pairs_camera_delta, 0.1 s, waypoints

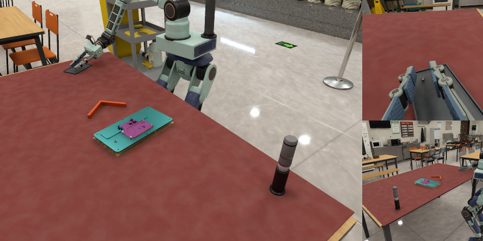R -620 -326 1621, -57 71 -42, -82 -43 38, 28. Base. Camera 671, -1 -83 -56

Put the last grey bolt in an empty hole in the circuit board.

position x=+2 y=+1 z=-1 rotation rx=-4.2 ry=+9.4 rz=+1.4 | base forward=+1 left=+0 turn_left=+0.0
